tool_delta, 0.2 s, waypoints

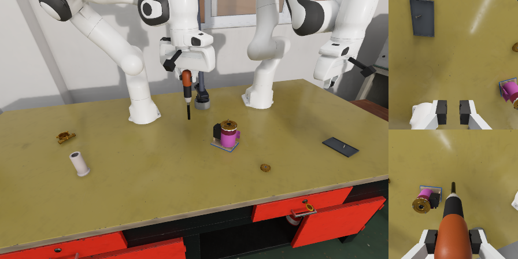R -35 223 655, -1 100 0, -86 -1 50, 35. L 485 271 667, 0 100 -1, -84 0 -54, 14. Camera 563, -2 56 83, 100 4 0

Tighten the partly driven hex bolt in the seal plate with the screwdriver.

R465460493501500500494 L500500500
